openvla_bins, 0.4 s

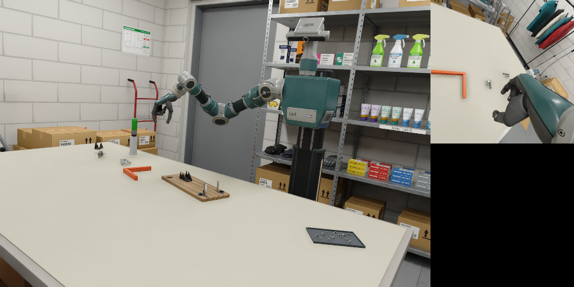R -255 -110 1568, -10 98 18, -100 -10 -1, 27, tips 15 18 124, 15 76 126, 6 44 74, -10 40 66, -21 39 59. Base. Camera 420, 9 -98 -18

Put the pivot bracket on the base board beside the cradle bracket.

128 128 128 128 128 128 73 128 128 128 128 128 128 128 128 128 128 128 128 128 128 128 128 117 128
